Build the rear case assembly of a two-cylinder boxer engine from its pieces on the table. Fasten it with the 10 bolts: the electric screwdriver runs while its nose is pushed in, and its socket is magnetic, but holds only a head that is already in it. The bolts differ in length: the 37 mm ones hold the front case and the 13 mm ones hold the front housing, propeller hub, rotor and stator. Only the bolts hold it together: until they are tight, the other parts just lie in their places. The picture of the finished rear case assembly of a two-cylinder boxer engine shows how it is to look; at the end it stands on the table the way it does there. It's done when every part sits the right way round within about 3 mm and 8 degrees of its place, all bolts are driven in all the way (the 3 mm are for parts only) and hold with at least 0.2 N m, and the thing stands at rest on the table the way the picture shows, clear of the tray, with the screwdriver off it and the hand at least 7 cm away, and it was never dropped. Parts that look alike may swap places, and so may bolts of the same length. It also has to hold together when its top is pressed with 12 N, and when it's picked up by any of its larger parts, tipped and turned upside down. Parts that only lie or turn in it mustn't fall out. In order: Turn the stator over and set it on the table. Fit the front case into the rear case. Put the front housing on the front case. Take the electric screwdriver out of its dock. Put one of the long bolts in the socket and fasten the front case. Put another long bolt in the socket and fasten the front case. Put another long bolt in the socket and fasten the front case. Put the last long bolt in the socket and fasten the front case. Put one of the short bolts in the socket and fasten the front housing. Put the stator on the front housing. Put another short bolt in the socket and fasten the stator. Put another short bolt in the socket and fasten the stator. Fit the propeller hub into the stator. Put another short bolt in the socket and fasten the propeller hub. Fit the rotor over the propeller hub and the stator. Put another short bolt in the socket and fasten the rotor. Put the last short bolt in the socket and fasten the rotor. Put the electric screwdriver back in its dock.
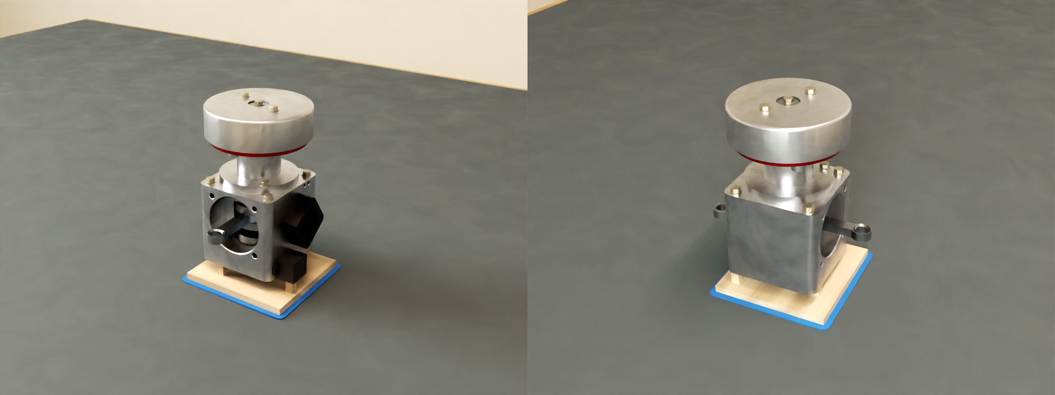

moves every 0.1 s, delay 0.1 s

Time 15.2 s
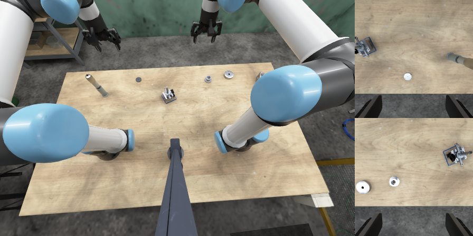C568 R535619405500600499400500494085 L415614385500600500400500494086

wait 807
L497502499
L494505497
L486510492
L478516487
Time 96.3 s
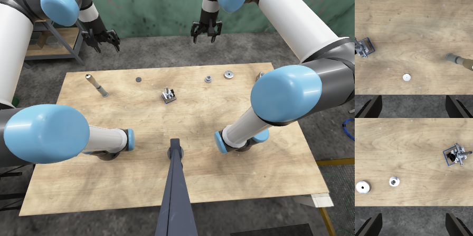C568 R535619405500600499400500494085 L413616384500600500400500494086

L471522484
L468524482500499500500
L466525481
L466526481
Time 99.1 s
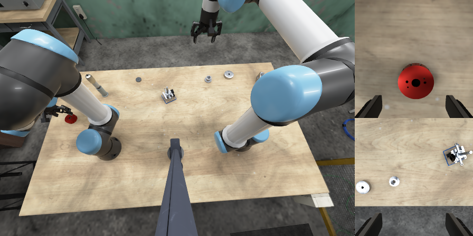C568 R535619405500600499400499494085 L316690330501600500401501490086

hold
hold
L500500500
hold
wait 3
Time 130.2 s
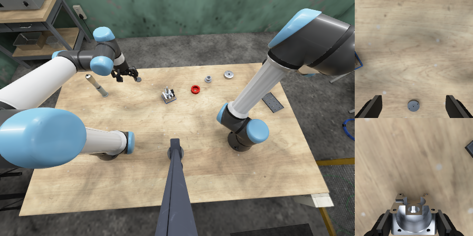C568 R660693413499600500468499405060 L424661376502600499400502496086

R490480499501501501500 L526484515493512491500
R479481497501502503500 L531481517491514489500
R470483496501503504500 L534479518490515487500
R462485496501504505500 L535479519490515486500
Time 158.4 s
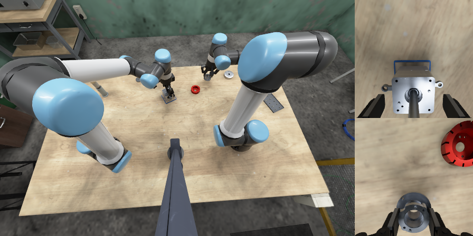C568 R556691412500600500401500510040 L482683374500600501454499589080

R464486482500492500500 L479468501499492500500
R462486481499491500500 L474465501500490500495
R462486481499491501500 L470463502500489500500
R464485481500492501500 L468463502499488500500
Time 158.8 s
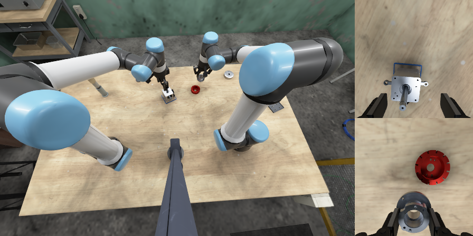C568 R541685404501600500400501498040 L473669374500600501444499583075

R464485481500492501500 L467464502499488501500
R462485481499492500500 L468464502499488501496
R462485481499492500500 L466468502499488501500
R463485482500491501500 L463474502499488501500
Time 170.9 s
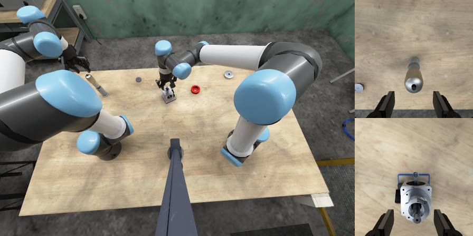C568 R485673374500600500411500454061 L363645380500600500400500494056

R538485499499503500500
R543486499500503499490
R546486500500503499500
R547486500500503499500
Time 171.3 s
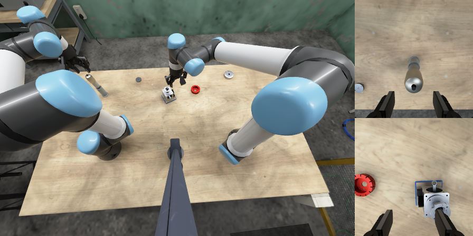C568 R500666373499600500410499457060 L363645380500600500400500494056

R547486500500503499500
R547487499500503499495
R547489499500503499500
R547492499499503499497
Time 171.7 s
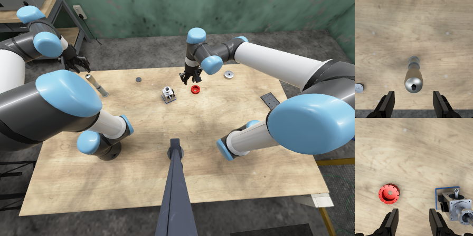C568 R521660373499600500408499462046 L363645380500600500400500494056

R548495499499503499500
R548497499500503498497
R548498499500503498500
R548500499500503499497
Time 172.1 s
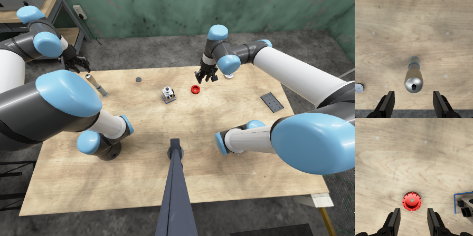C568 R542657373499600500406499466041 L363645380500600500400500494056

R548501499500503499500
R547500499500502499497
R547500499500503499500
R547500499499503498497
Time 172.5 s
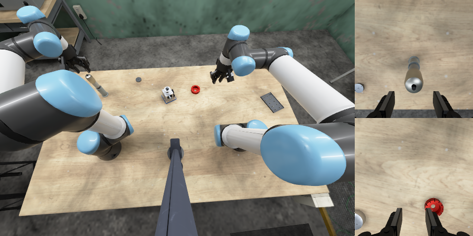C568 R563657372498600500405498470035 L363645380500600500400500494056

R548499500499503498500
R549499500500503499497
R548499500500503499500
R549500499500503499497
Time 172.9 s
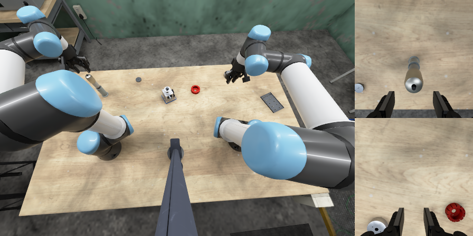C568 R583657372498600500403498474030 L363645380500600500400500494056

R549500499500503499500
R549500500500503499497
R548500500499503499500
R548502499499503499497
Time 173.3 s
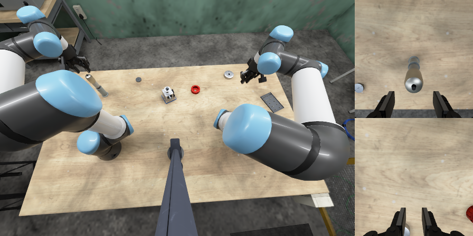C568 R605657371498600501402498479025 L363645380500600501400500494056

R548503499500503499500
R547507499500503499497
R546513499500503498500
R545518499500503498497
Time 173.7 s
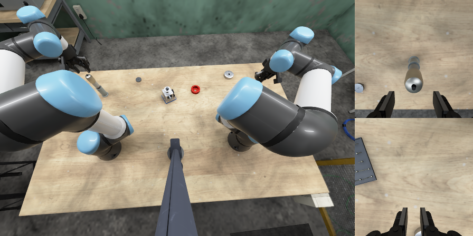C568 R625658371498600500401498483019 L363645380500600501400500494056

R543521499500503499500
R543522499500503499497
R543521499500502499500
R543521499500502499497
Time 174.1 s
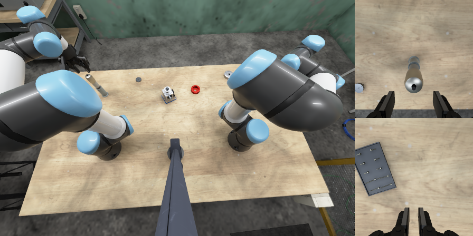C568 R644667370498600500401498488014 L363645380500600501400500494056

R543522500500503499500
R542522500500503499500
R540521500500503499500
R532517500
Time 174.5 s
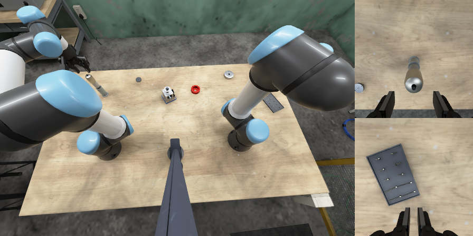C568 R663676370498600500400498491011 L363645380500600500400500494056

R521512500500501498500
R512506500500501498503
R505502500500501499503
R501501500500500500503
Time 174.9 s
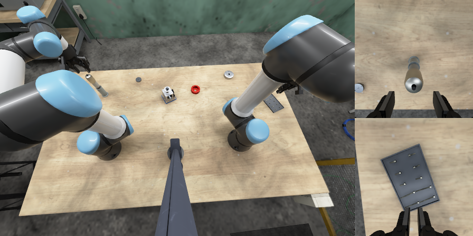C568 R673682369499600500400499494011 L363645380500600500400500494056

R500501500500500500495
hold
hold
hold
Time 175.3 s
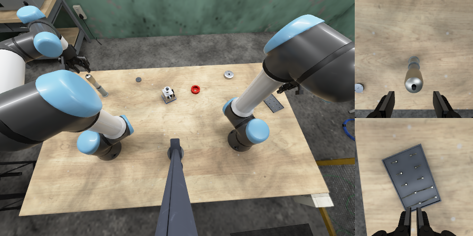C568 R673682369499600500400499494007 L363645380500600500400500494056

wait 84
L500502500
L500506500
L500512500
L500519500
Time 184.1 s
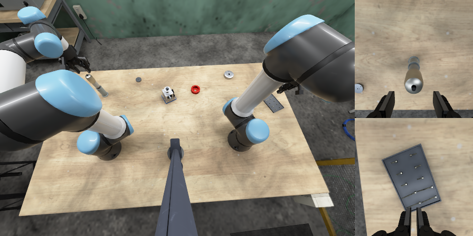C568 R673682369499600500400499494007 L363646380500600500400500494056

L500524500
L500528500
L500527500
L500522500
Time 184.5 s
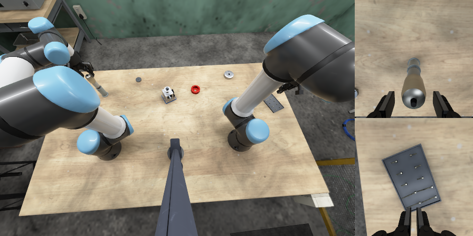C568 R673682369499600500400499494007 L363656380500600500400500494056

L500514500
L500509500
L500505499
hold
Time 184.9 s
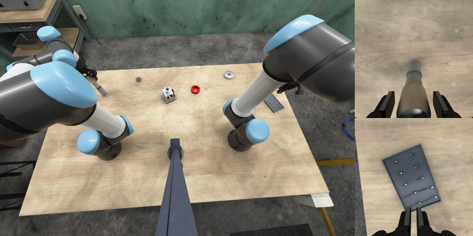C568 R673682369499600500400499494007 L363663380500600500400500494056

L500500500
L500500500500500500460
L500500500500500500460
L500500500500500500460
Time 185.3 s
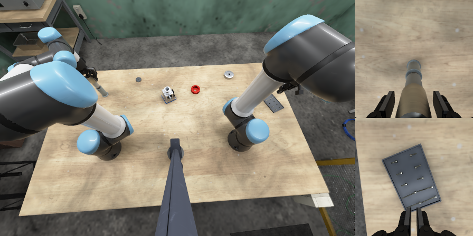C568 R673682369499600500400499494007 L363664380500600500400500494056

L500500500500500500490
L500500500500500500490
L500500500500500500490
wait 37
R500501501500504500500 L500497500
R500503501500509500500 L500493500
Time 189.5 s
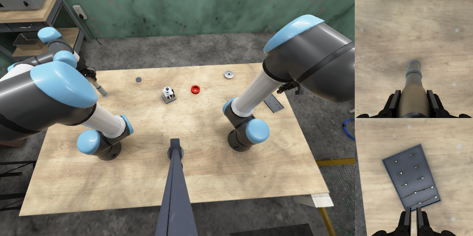C568 R673682369499600500400499495007 L363664380500600501400500494038

R501507501500516500500 L500483500
R502511501500524500500 L500473500
R502513501500530500500 L500464500
R502514501500533500500 L500459500
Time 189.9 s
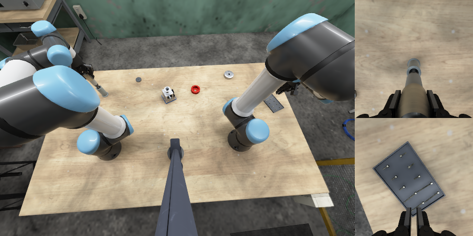C568 R674686370499600500403499524007 L363655380500600501400500494038

R502514502500534499500 L501454500
R502514502500534499500 L504453501
R502513501500531500500 L512459502
R502511501500526500500 L521465502
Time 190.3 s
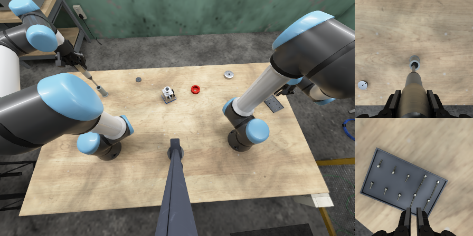C568 R675692371499600500428500569007 L364636380500600501400500494038

R502508501500519500500 L530471503
R501505500501512500500 L536474504
R500502500501506500500 L538476504
L539476504
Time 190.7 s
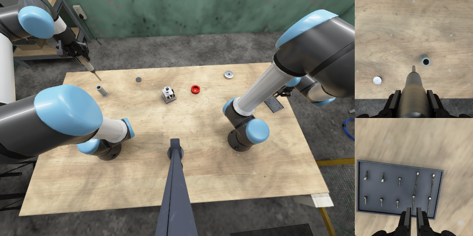C568 R675695371499600501448499585007 L378623382499600500400499494038

L539477504
L539478504
L540480505
L541485505
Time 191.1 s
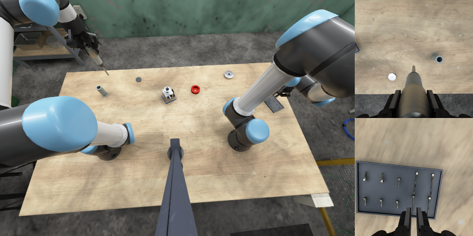C568 R675695371499600501448499586007 L395614383499600501400499494038

L543491505
L544495505
L546498505
L548499505
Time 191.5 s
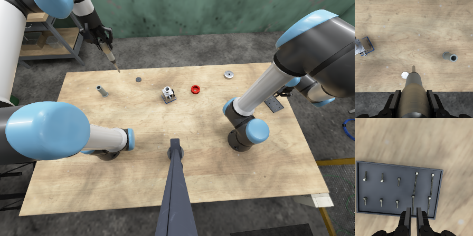C568 R675695371499600501448499586007 L414610385499600500400499494038

L548500505
L547500505
L546500505
L546500505
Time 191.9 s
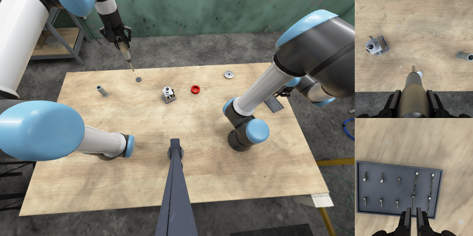C568 R675695371499600501448499586007 L435610387499600500400499494038

L546499505
L545499505
L545499505
L546499506
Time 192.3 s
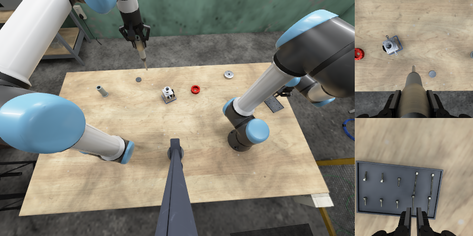C568 R675695371499600501448499586007 L456610389499600500400499494038

L546499505
L545499505
L545498505
L546498505
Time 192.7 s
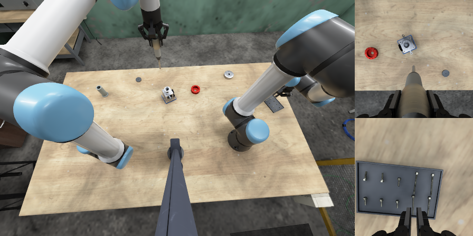C568 R675695371499600501448499586007 L476610391499600500400499494038

L546496505
L546495505
L546495505
L545496505
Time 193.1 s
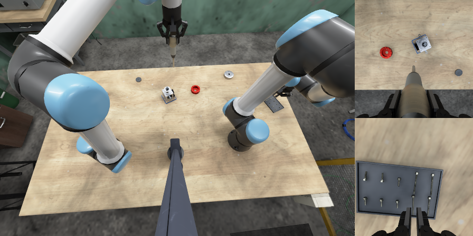C568 R675695371499600501448499586007 L496608393499600500400499494038

L542496504
L536496503
L526496503
L515497502
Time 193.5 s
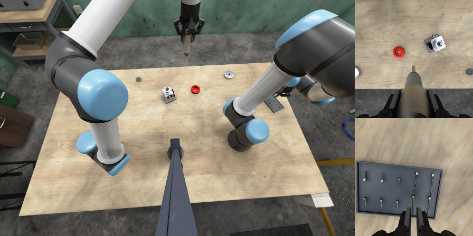C568 R675695371499600501448499586007 L514607395499600501400499494038

L507498501
hold
hold
hold
hold
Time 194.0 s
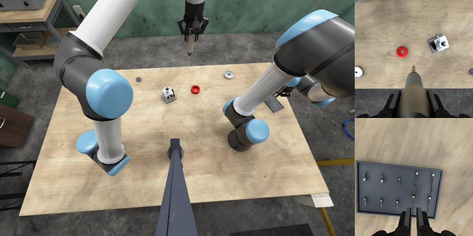C568 R675695371499600501448499586007 L516606395500600500400500494038

L500499500
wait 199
R500501500
R500505500
R500510499500501500500
R500514499
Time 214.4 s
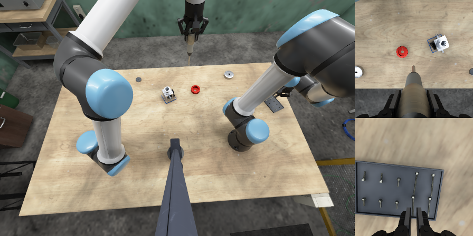C568 R675697371499600501449499586007 L516606395500600500400500494038

R500514500
R499511500
R500507500
R500505500
